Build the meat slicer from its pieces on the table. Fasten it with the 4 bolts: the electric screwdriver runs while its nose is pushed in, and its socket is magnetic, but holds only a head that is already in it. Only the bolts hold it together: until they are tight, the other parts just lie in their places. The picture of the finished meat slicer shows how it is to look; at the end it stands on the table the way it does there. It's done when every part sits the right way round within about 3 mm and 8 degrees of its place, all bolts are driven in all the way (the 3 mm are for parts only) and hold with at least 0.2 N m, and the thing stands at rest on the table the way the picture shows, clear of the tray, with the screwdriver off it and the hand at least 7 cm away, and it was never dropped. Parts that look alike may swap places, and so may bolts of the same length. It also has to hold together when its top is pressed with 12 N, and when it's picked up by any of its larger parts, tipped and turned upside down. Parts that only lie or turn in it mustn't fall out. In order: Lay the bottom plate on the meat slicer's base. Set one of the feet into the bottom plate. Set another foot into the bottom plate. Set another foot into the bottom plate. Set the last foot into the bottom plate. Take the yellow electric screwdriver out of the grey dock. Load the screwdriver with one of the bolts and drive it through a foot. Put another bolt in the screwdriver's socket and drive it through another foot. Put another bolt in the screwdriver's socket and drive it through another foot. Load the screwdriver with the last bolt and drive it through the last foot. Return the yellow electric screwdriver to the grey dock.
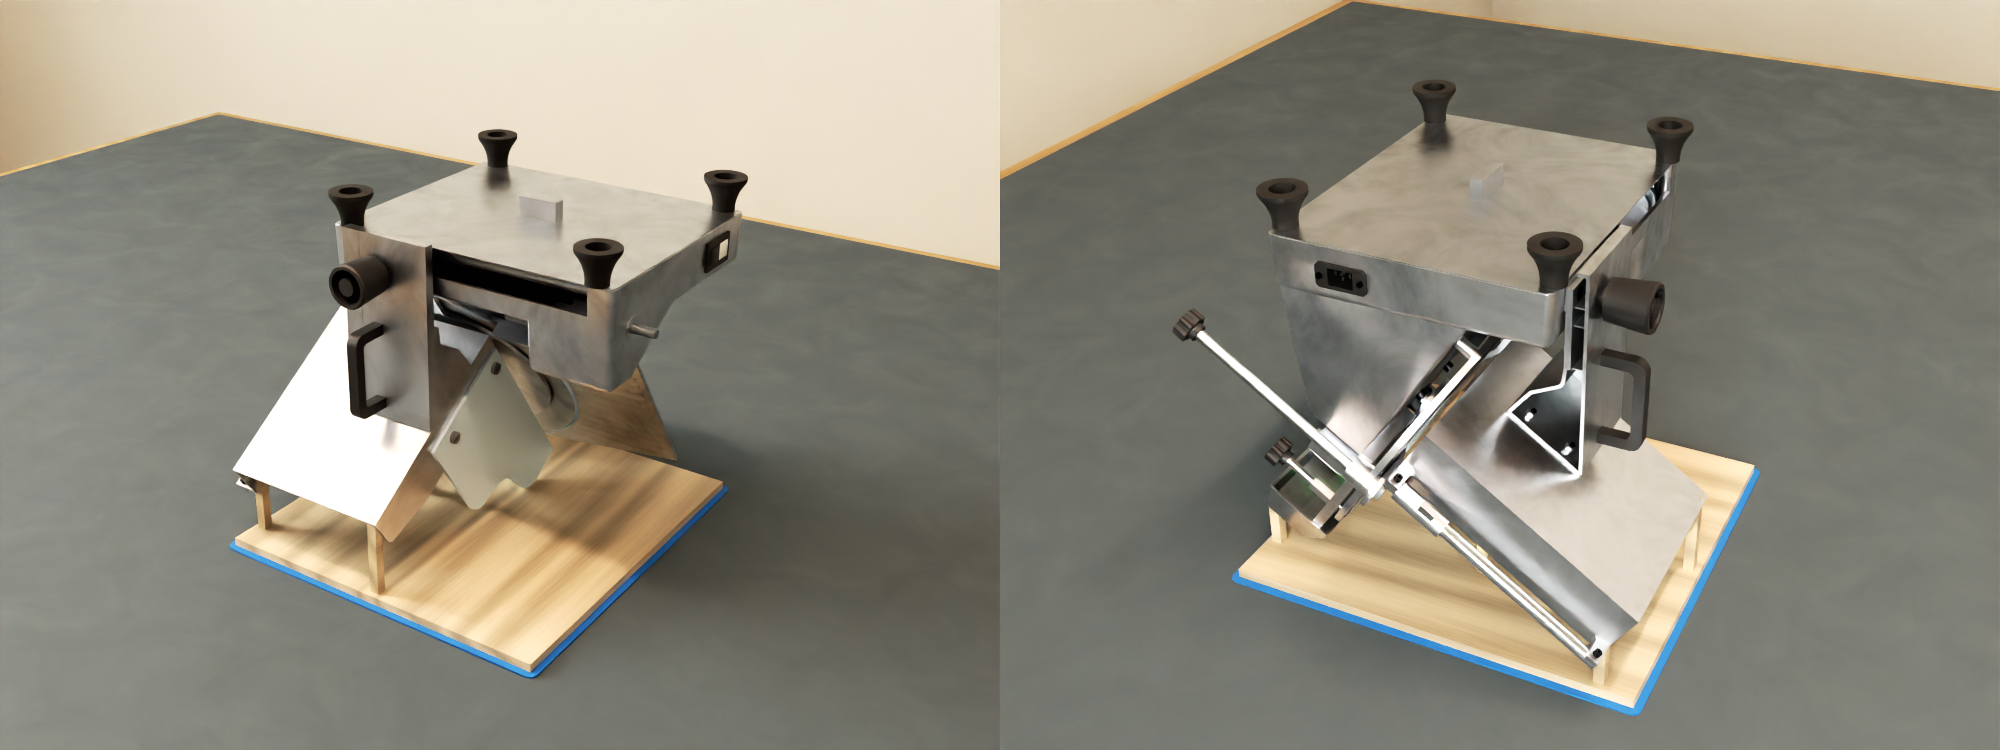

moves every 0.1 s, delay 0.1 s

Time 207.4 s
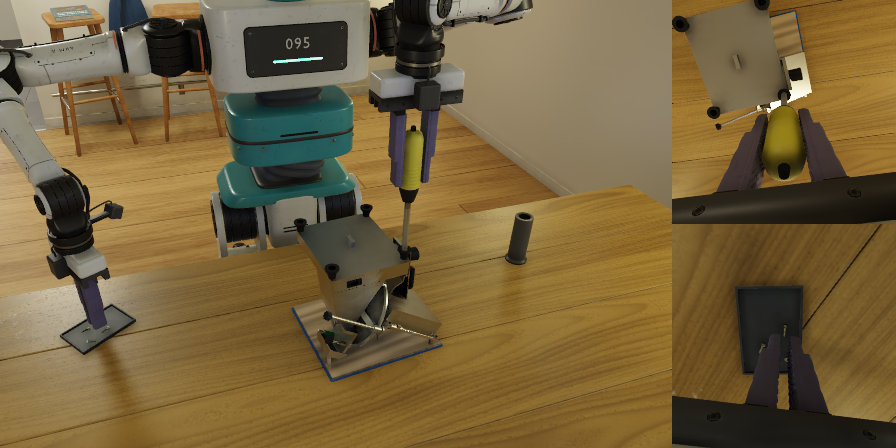C532 R387678451500600500570500428010e345576502 L527602449501600499595500531034e571543510

L500501500
L500501500
hold
hold
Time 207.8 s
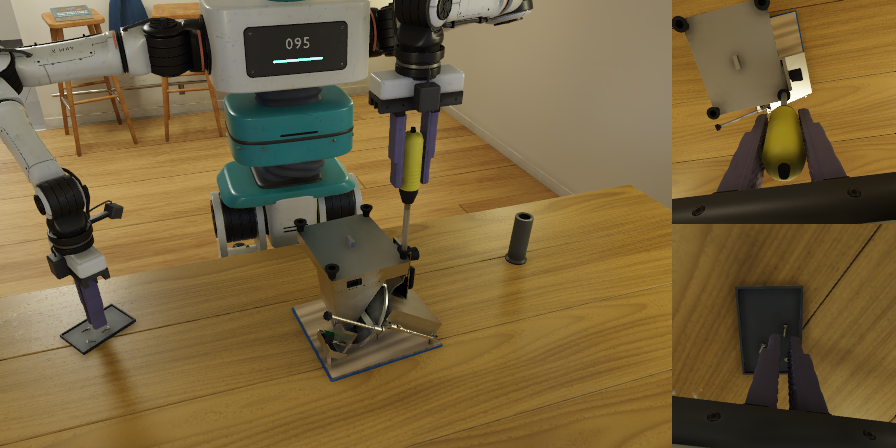C532 R387678451500600500570500428010e345576502 L527602449500600499595500531034e571544510

hold
hold
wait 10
L500499500
L500497500
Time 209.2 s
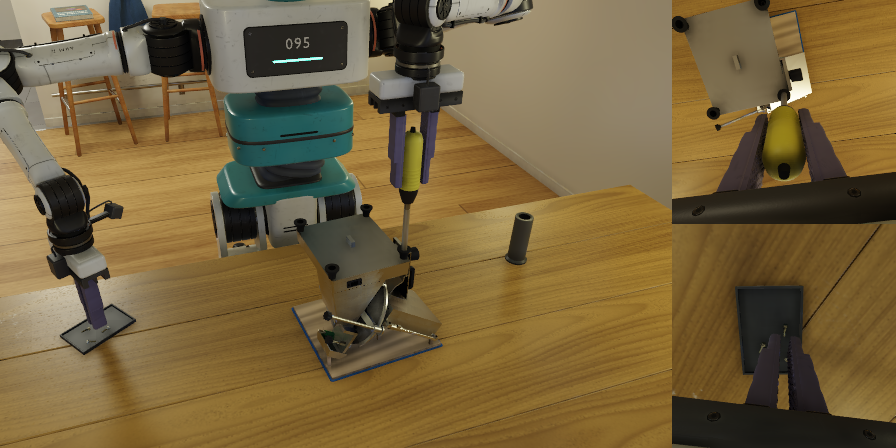C532 R387678451500600500570500428010e345576502 L527602449501600499595500531034e571544510

L501497499
L502497499
L502498499
hold
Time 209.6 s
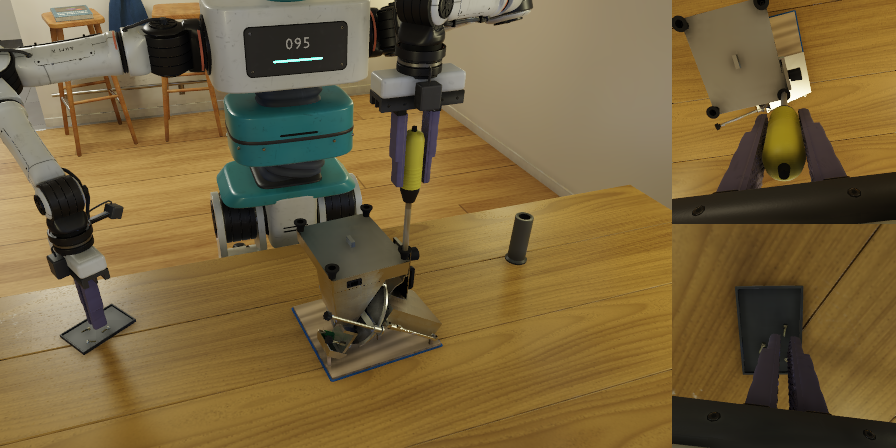C532 R387678451500600500570500428010e345576502 L528602449500600500595500531034e571544510

hold
L500500500
L500501500
L500502500
hold
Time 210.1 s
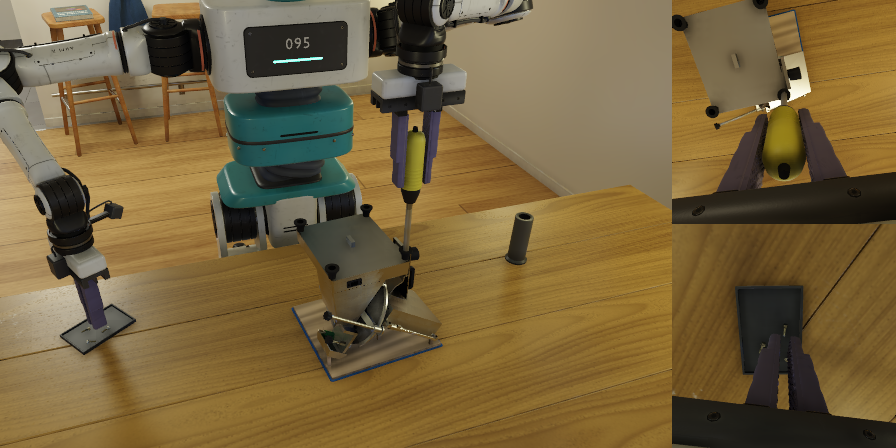C532 R387678451500600500570500428010e345576502 L528602449500600500595500531034e571544510

L500500500
L500500500
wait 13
L500500500
L500502500
L500504500
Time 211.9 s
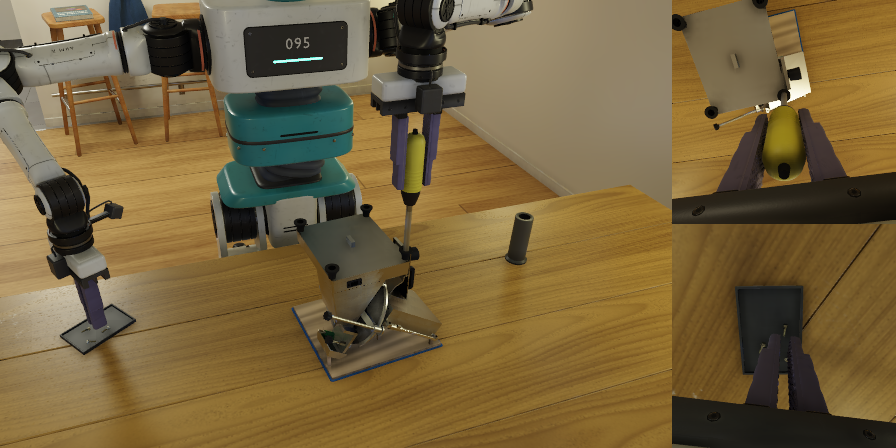C532 R387678451500600500570500428010e345576502 L528603449500600500595500531034e571544510

L500505500
L500505500
L500505500
L500506500
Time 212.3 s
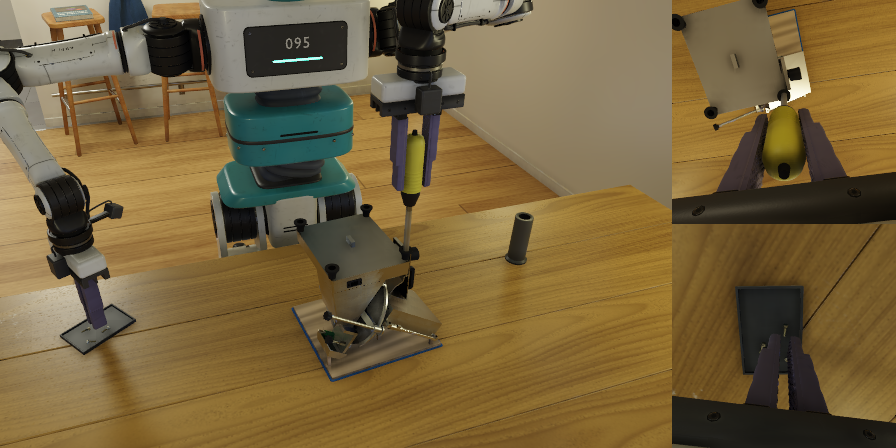C532 R387678451500600500570500428010e345576502 L528603449501600499595500531034e571544510

hold
L500506500
hold
hold
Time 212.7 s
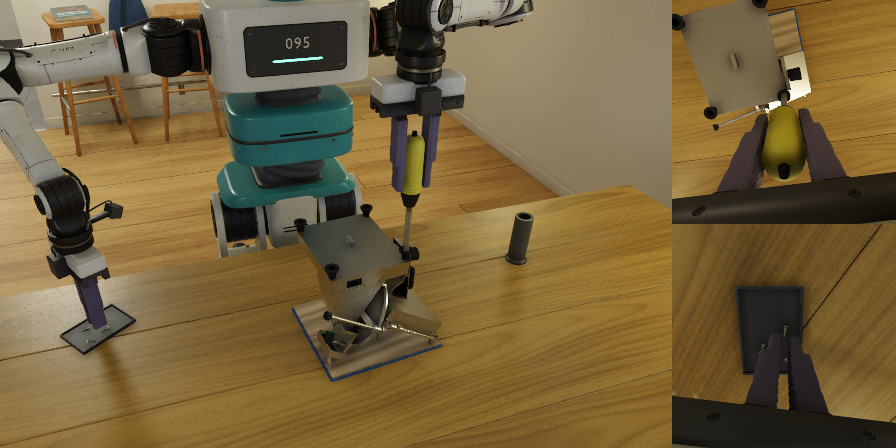C532 R387678451500600500570500428010e345576502 L528604449501600499595500531034e571545510

L500506500
hold
hold
L500506499
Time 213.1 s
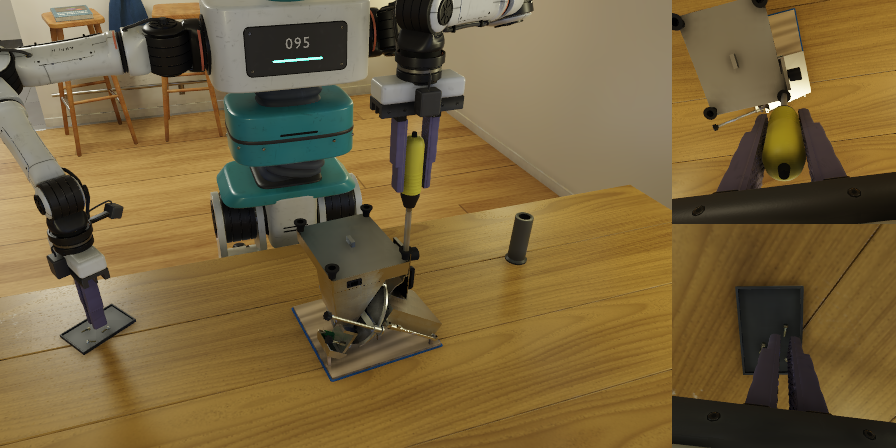C532 R387678451500600500570500428010e345576502 L528604449501600499595500531034e572545510

hold
L500506500
L500506500
hold
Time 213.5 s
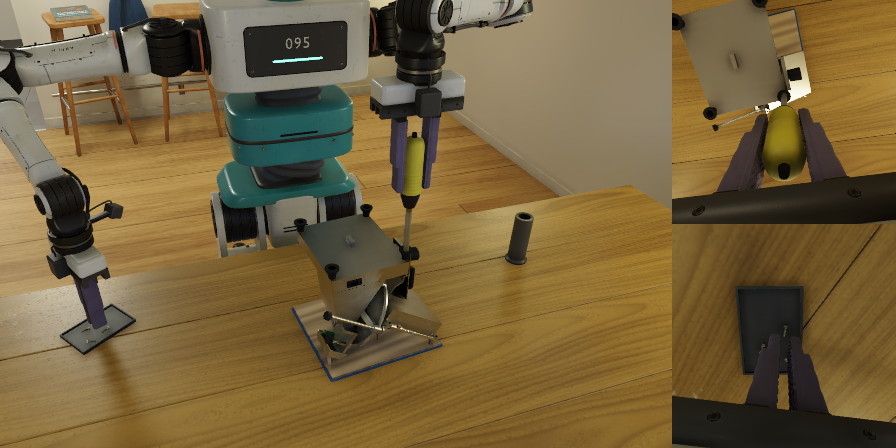C532 R387678451500600500570500428010e345576502 L528604449501600499595499531034e571545510

hold
L500507500
hold
hold
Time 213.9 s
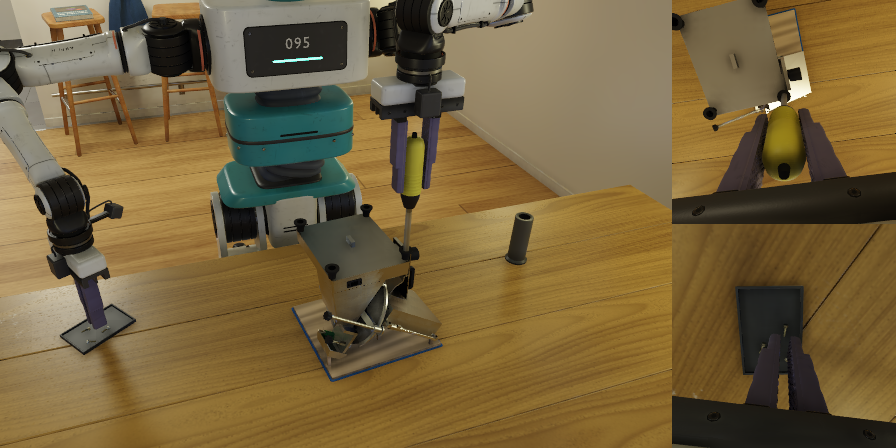C532 R387678451500600500570500428010e345576502 L528604449501600499595500531034e572545510

hold
hold
hold
hold
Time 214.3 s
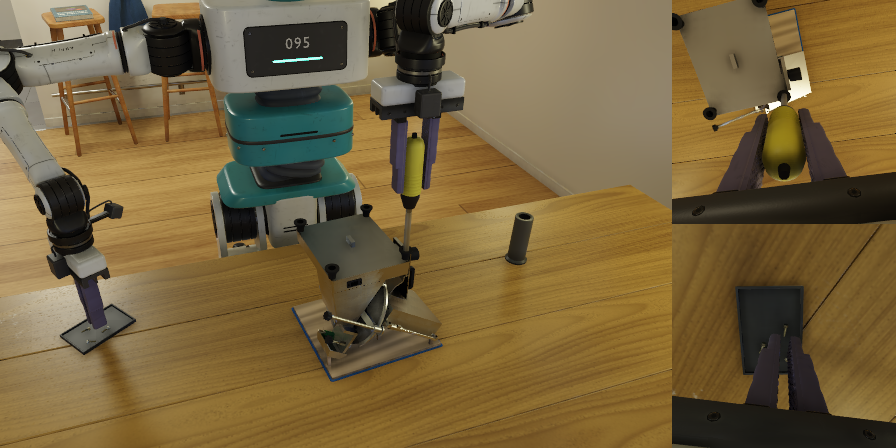C532 R387678451500600500570500428010e345576502 L528605449501600499595500531034e572545510

Le506536490
L500507500
hold
hold
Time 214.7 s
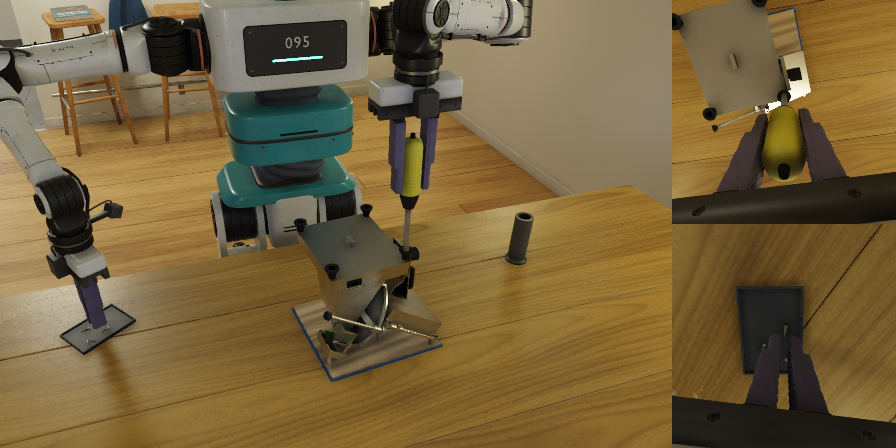C532 R387678451500600500570500428010e345575502 L528605449501600499595499531034e573553507

L500506500500501500500
hold
L500506499
L500507499
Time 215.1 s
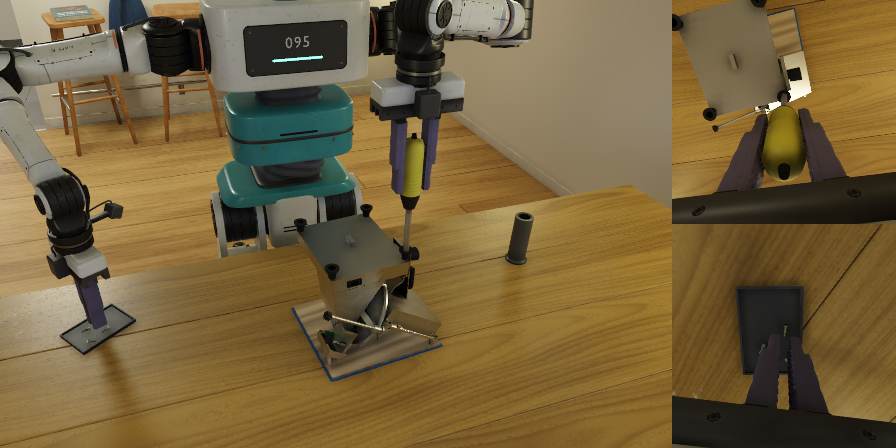C532 R387678451500600500570500428010e345575502 L528605449501600499595500530034e573553507

hold
L500506500
R501501500
R500502500 L500507500
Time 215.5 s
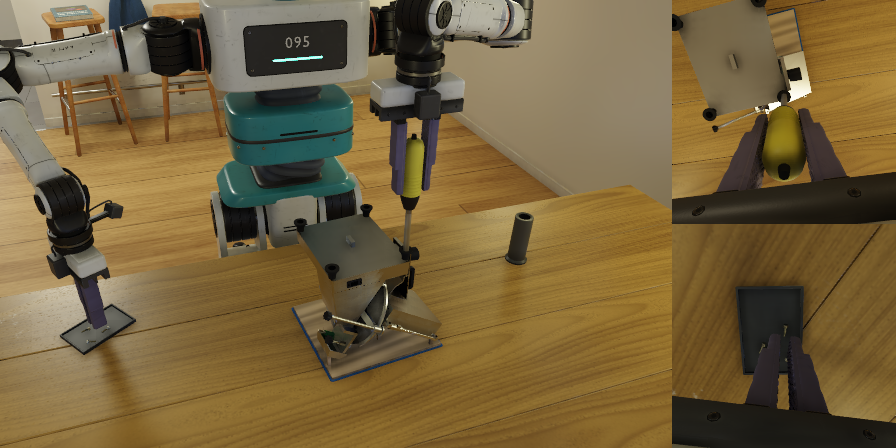C532 R387678451500600500570500428010e345575502 L528605449501600499595499530034e573553507

R500504501
R500507501500499500500
R500509500
R500510500500499500500
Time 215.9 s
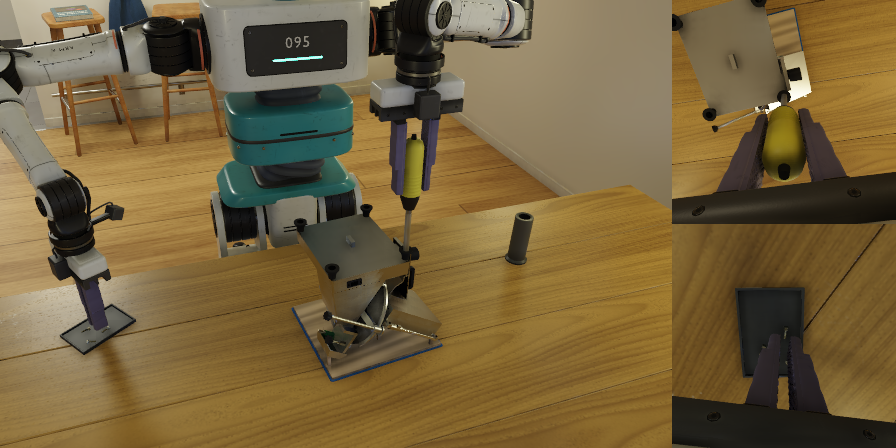C532 R387679452500600500570500429010e345576502 L528605449501600499595499531034e573554507

R500511500500499500500
R500509500
R501506499
R500503499
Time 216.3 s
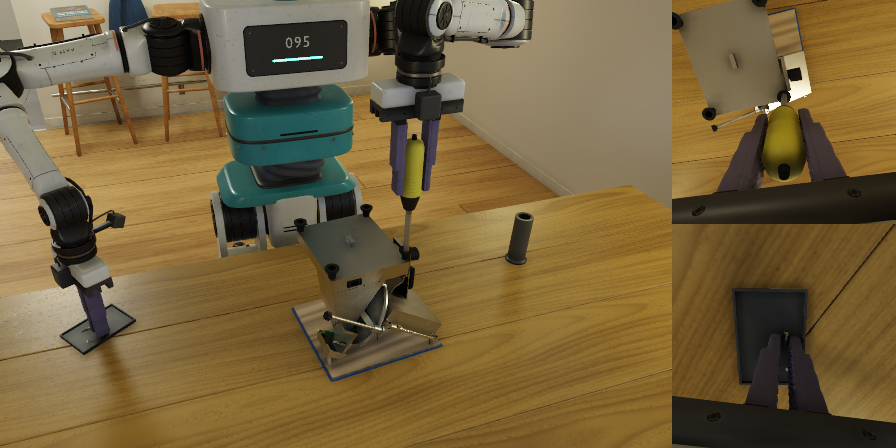C532 R387684452500600500571500430010e346577500 L528605449501600499595500532034e573554507

R500502499
hold
R500502500500500500490
L500507499
hold
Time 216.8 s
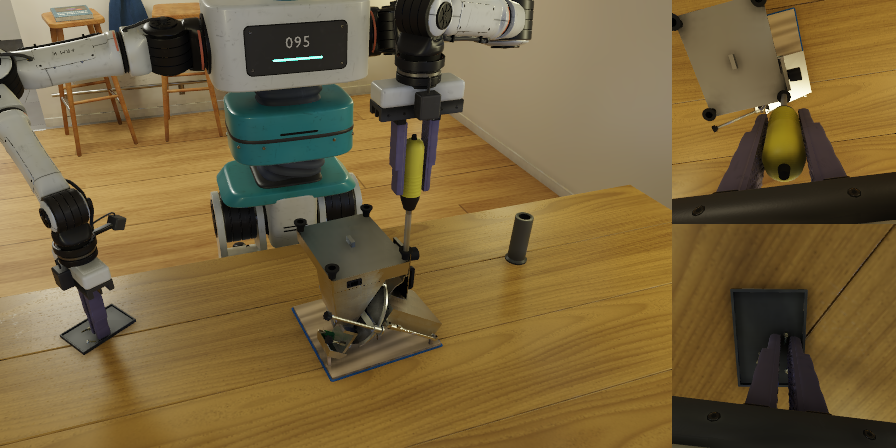C532 R388684452500600500571500430010e346577500 L528605449501600499595500531034e573554507

hold
hold
hold
hold
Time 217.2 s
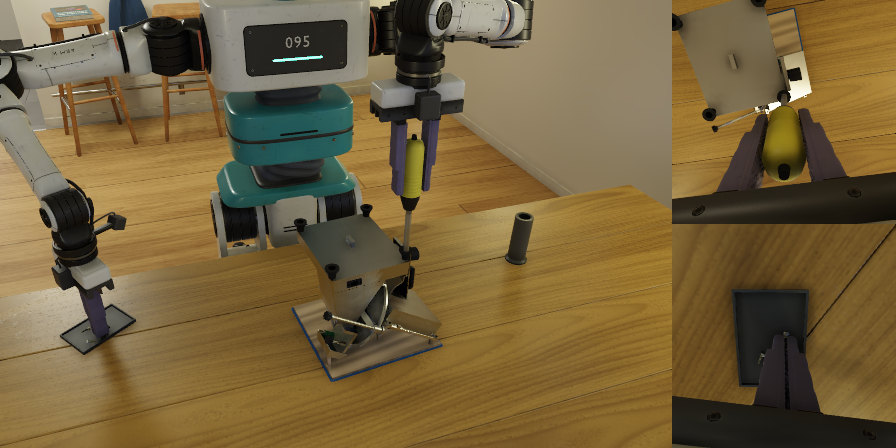C532 R387684452500600500571500430001e346577500 L528605449501600499595500531034e573554507

hold
hold
hold
hold
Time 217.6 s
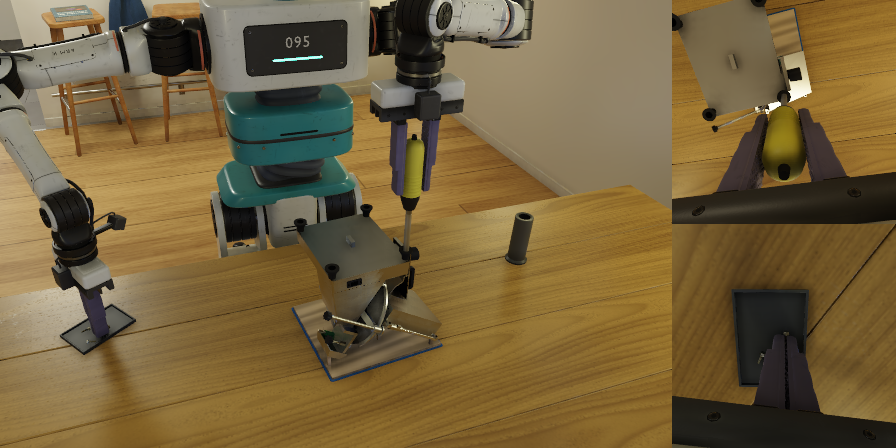C532 R387684452500600500571500430001e346577500 L528605449501600499595500531034e573554507

hold
hold
hold
hold
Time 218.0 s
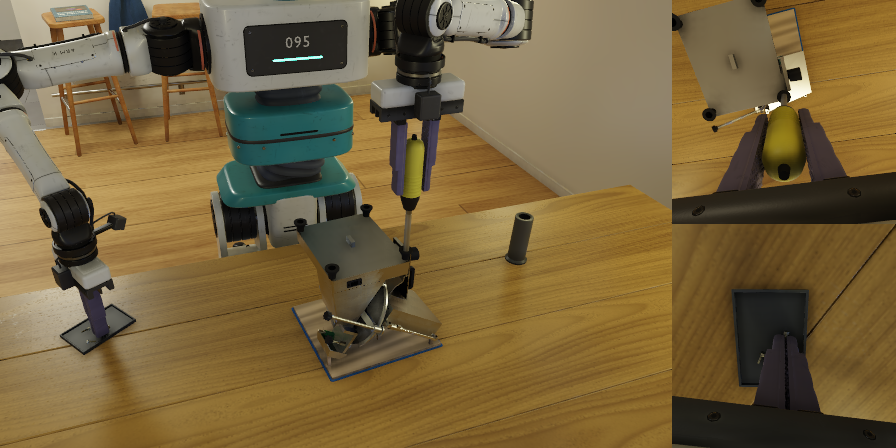C532 R387684452500600500571500430001e346577500 L528605449501600499595500531034e573554507

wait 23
L500506500
R501500499 L500504500
R501497499 L500502499
R503491500 L500497500
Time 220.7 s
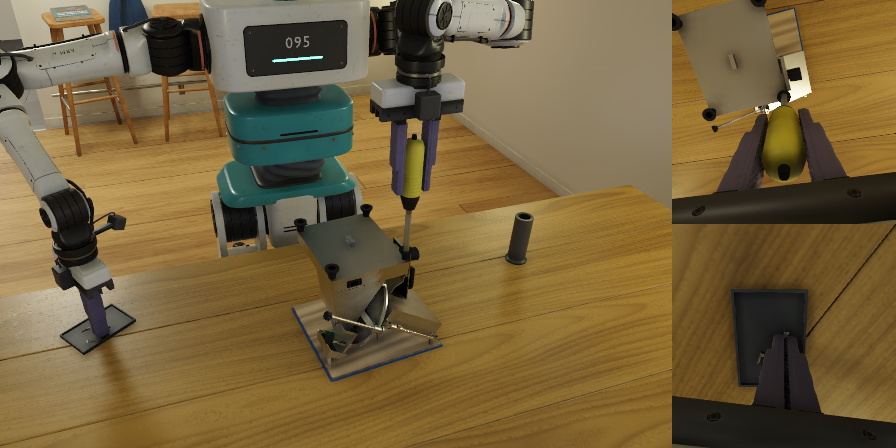C532 R388684452500600500571500430002e346577500 L528605449501600499595500531034e573554507

R505485501501500499500 L499492500
R512478502504501497500 L497485502
R519471503506501495500 L495475504
R527467505508502492500 L490470508e492477504
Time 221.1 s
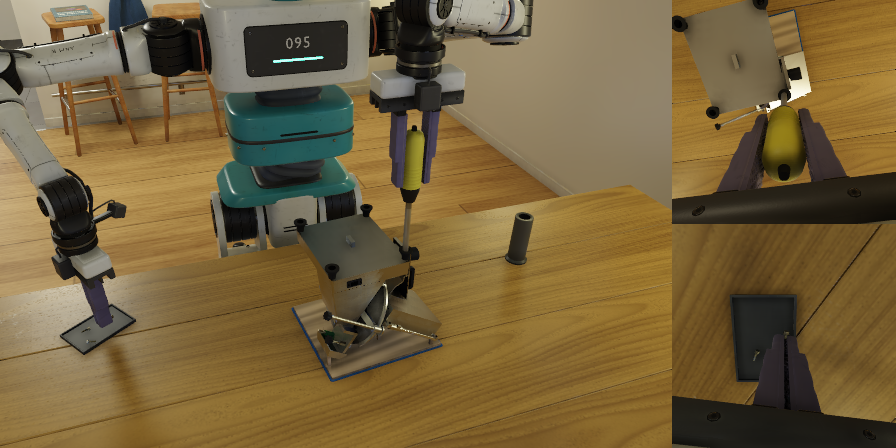C532 R391676452503600503570500429002e345576501 L527601449501600499595499531034e572552507

R534466506511503489500 L486468511e490472506
R540467507512503487500 L480466515e488468508
R543468507513503486500 L476466518
R544471507513503486500 L472468521e486472507
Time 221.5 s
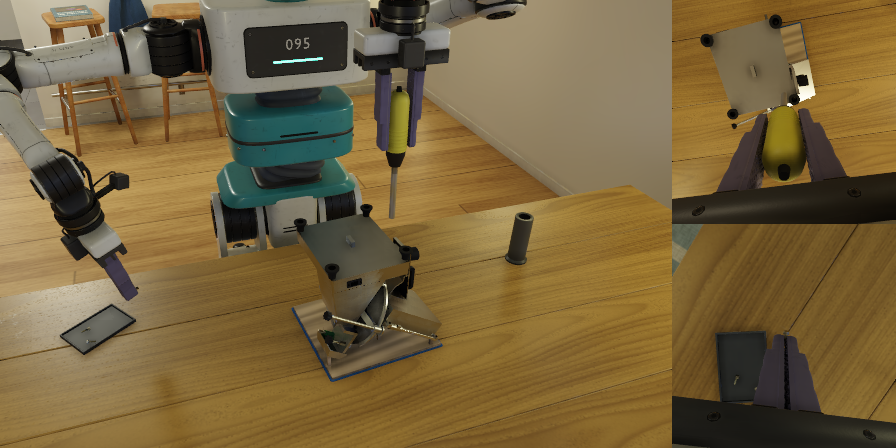C532 R407661455520596518567500426002e346575498 L520587455501600499595500530034e568541510

R546472507513503486500 L470470522e484471509
R548473508512504486500 L471475522
R550473508512504485500 L473480520
R550475509512504485500 L478486516
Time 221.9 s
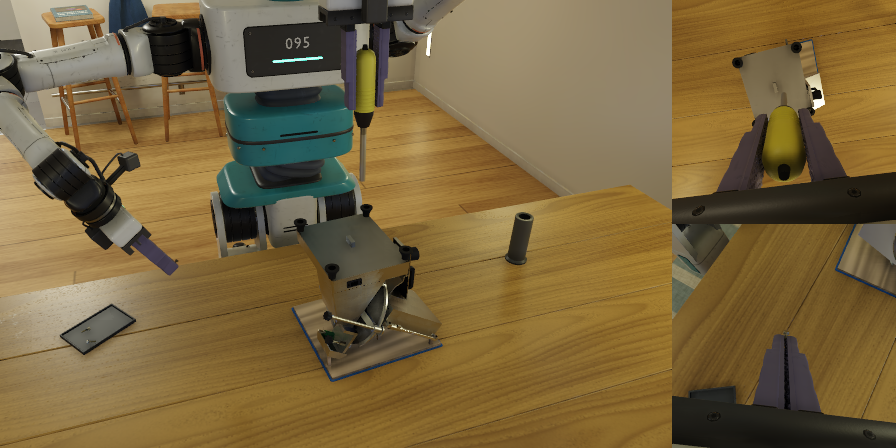C532 R427649458541585534564500423002e351575491 L508575464501600499595499530034e562530513

R550476509512503485500e512501484 L483491511
R550476509512503484500 L490495507e495495502
R550475508511504484500 L495498504
R551476508511504485500 L498500502
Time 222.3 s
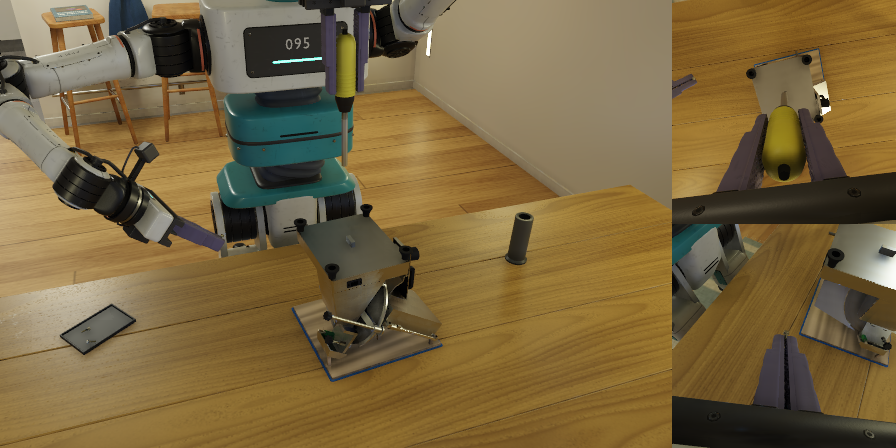C532 R449638461560566545560500420002e357576483 L502572469501600499595500530034e558527514

R551477508511504485500
R551478507511504484500
R550478507511504484500
R548479508510504484500e517515488
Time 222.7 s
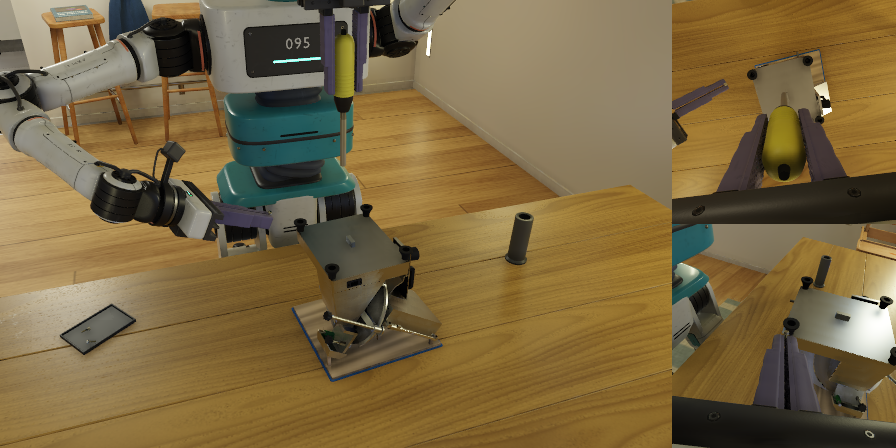C532 R472628464575543551556500417002e363580477 L501572469501600499595500530034e558526514

R547481509509504484500
R544483509508504486500
R540485508507503488500
R532489508505502491500
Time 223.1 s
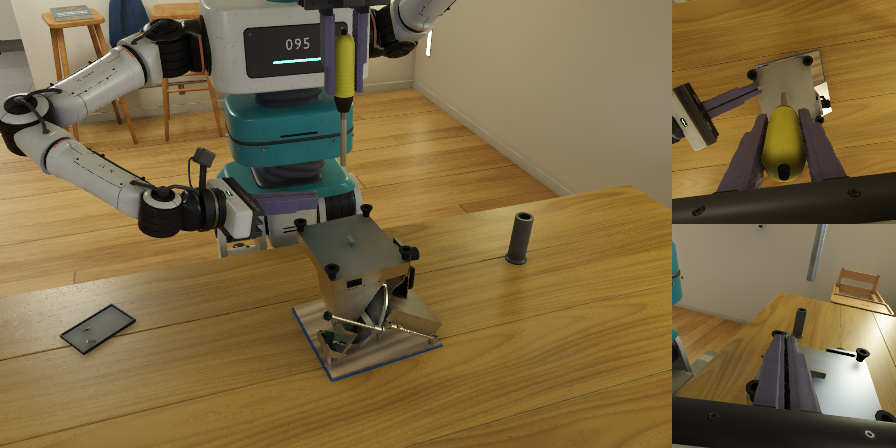C532 R492620468584519551551500414002e371588472 L501572469501600499595500530034e558527514

R525494507504502494500e513509495
R516497505
R509499504
hold
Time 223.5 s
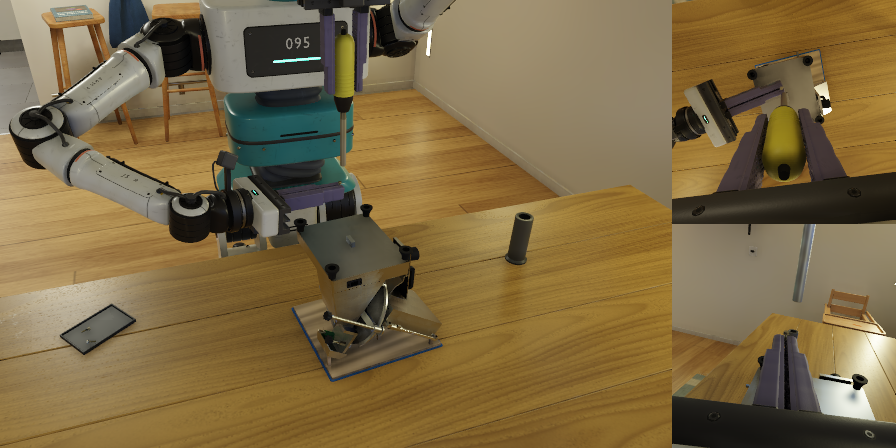C532 R501617470586510550550500413002e378592469 L501572469501600499595500530034e558526514

R501500500
hold
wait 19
L500500500
L500502501
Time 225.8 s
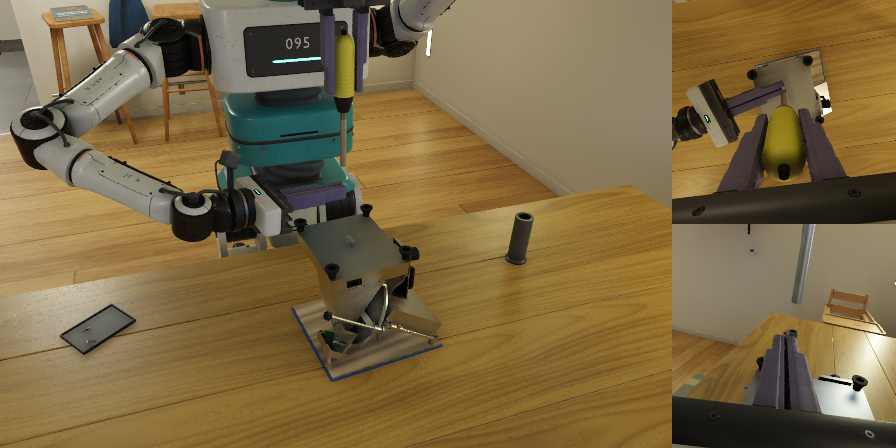C532 R502617470586510550550500413002e378592469 L501572469501600499595500530034e558526514

L500505501
L499508502
L499511502
L499513501
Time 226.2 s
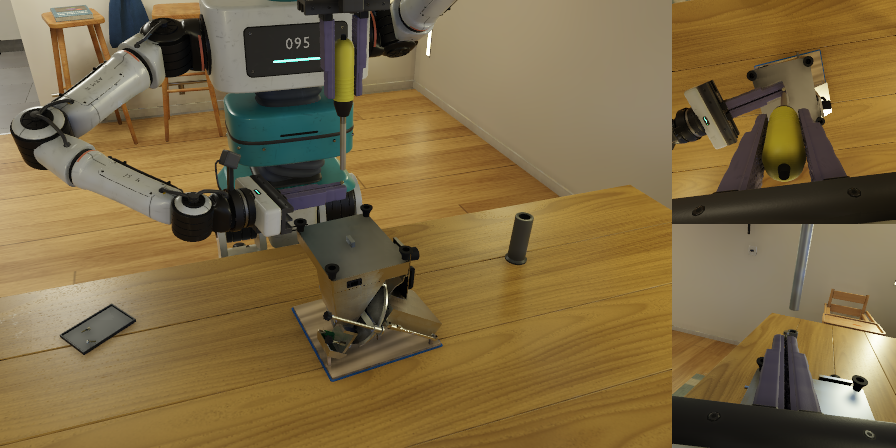C532 R502617470586510550550500413002e378592469 L501574470501600499595500530034e559527513

L499511501
L499508501
R500499501 L499506501
L500505500
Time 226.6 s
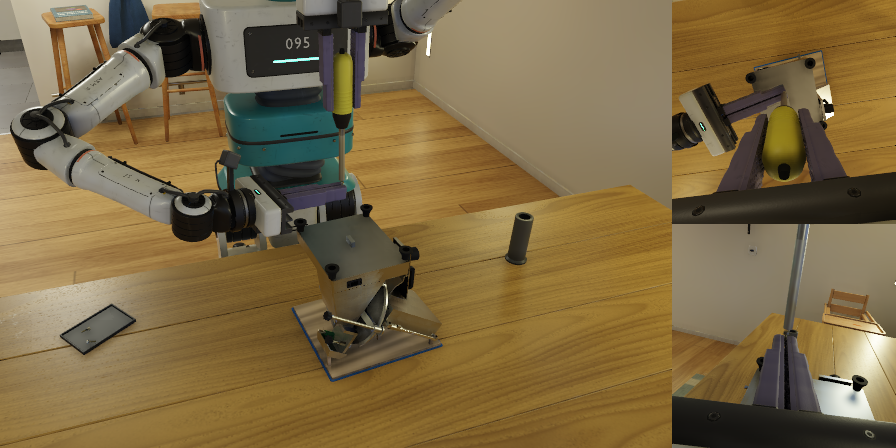C532 R502617470586510550550500413002e378592469 L501579470501600499595500530034e560529513

R500499500500500499500 L500504500
L500505500
L500507500
L500507500
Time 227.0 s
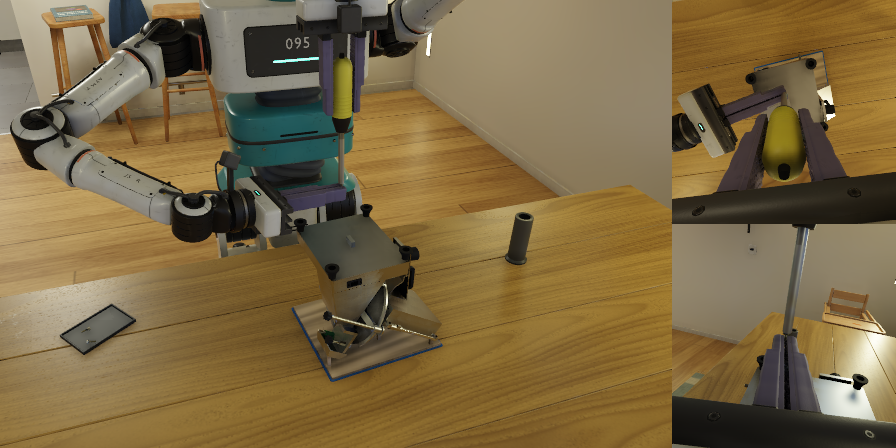C532 R502618470586510549550500413002e378592469 L501581470500600499595500530034e561530512

L500507500
L501507500
L501507500
hold
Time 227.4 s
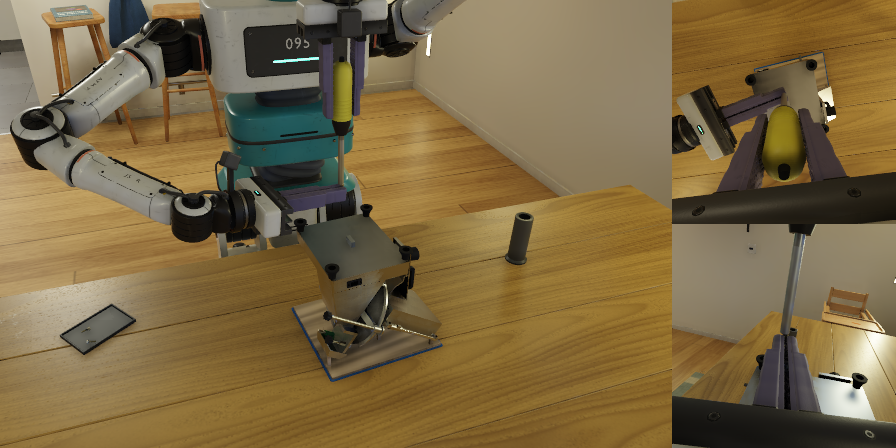C532 R502618470586510549550500413002e378592469 L501582470500600500595500531034e561531512

L499506500
hold
hold
hold
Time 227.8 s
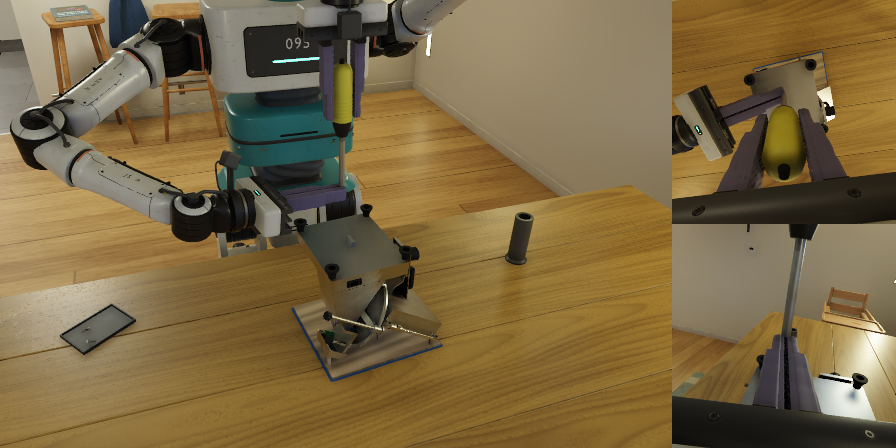C532 R502618470586511549550500413002e378592469 L501583470501600499595499531034e561531512

hold
hold
hold
hold
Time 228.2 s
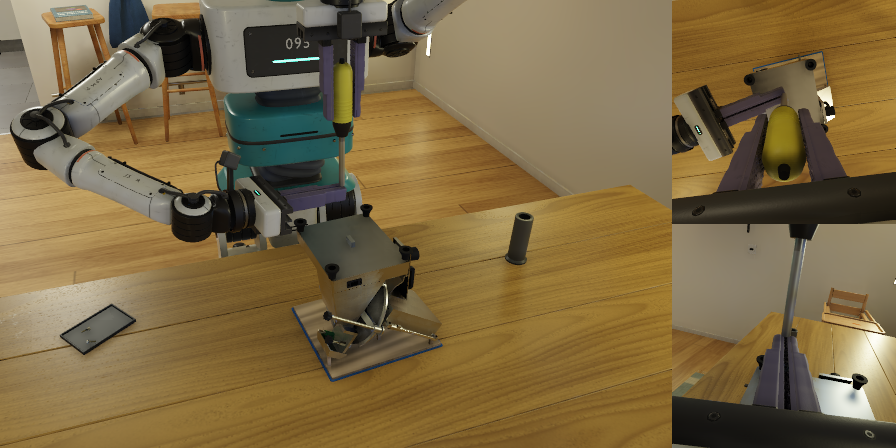C532 R502618470586510549550500413002e378592469 L501583470501600499595499531034e561531512

L499503499
L499500499
R500498501501500499515 L499499500e500497502
R500498501501500499514 L499500500
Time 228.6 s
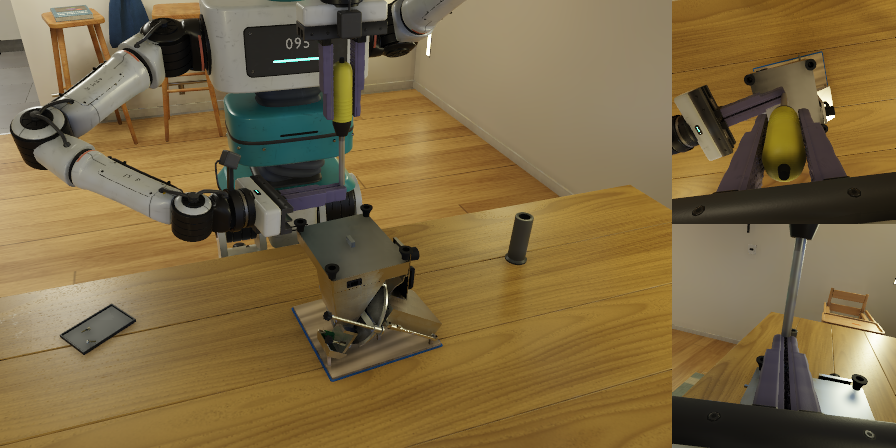C532 R502617470586510549550500413002e378592469 L501582470501600500595499531034e561530512

hold
R500500499500500500500 L499502500
hold
R500502500 L500496500
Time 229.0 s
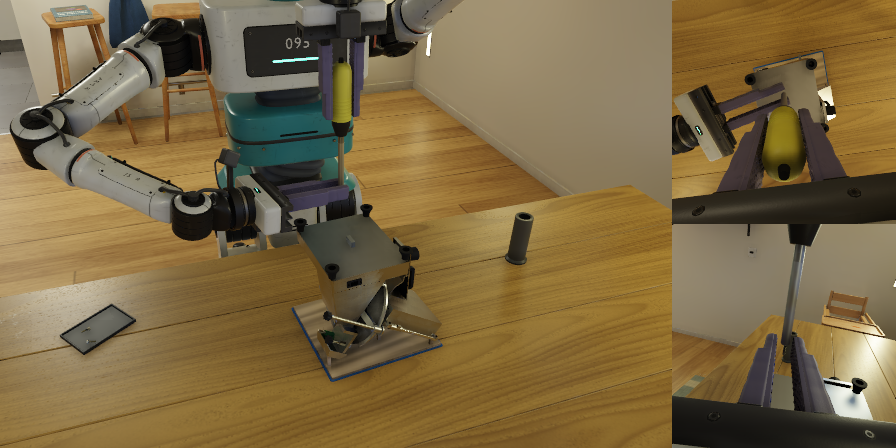C532 R502617470586509549550500413016e378592469 L501583470501600499595500530034e561530512

L500494500
L500491500
L500489500
L500488501
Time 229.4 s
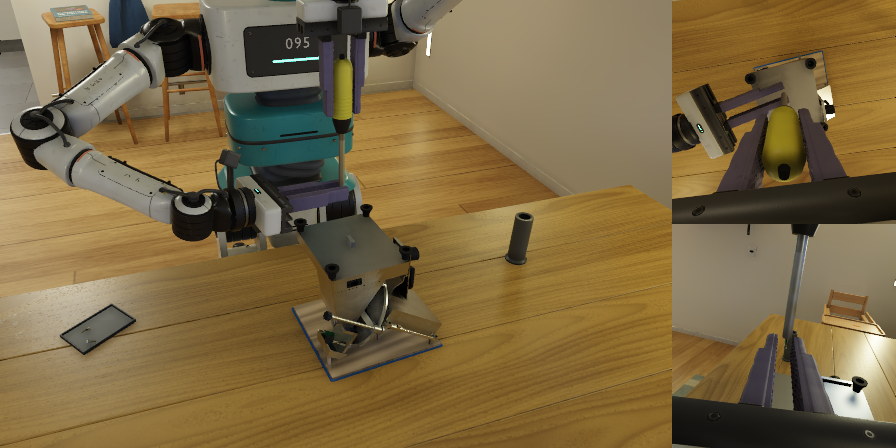C532 R502617470586510549550500413016e378592469 L501581470501600499595500530034e561529513

L500489501
L500492500
L500494500
hold
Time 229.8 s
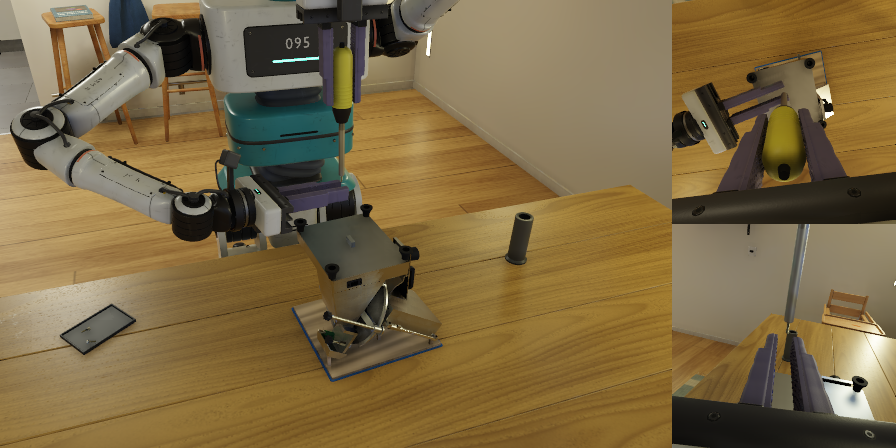C532 R502617470586510549550500413016e378592469 L501577470501600499595500530034e559528513

L500498500
hold
hold
hold
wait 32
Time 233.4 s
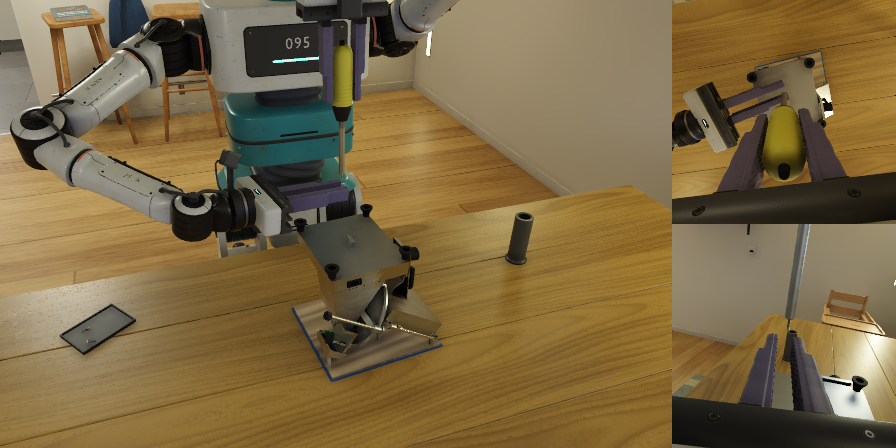C532 R502617470586510549550500413016e378592469 L501576470501600499595500530034e559528513

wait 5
R498500499
R495500498500500500494
R489500495 L500500497
R482501491499500502500 L499502493
R473504488497500504500 L498505486
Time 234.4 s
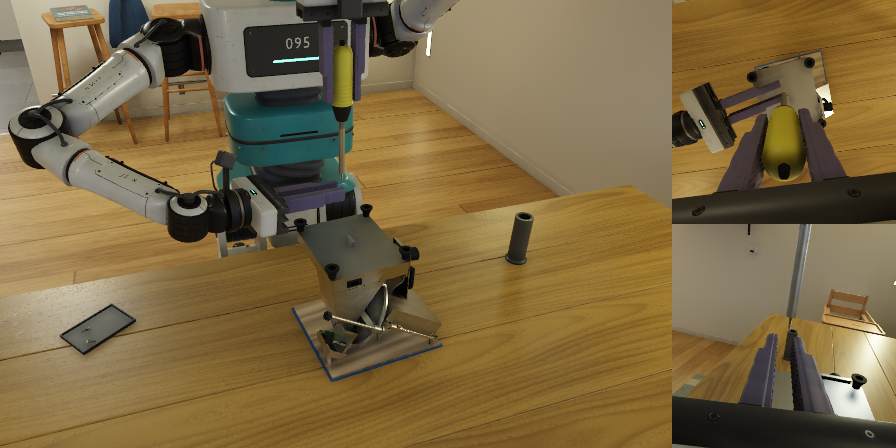C532 R499617469586510549550500413016e377592470 L501576470501600499595500530034e559528513

R465507487496499507500 L497508479
R458510486494499510500 L496512470
R454513487492500513500 L495516462
R451516490491500515500e477478515 L495519459
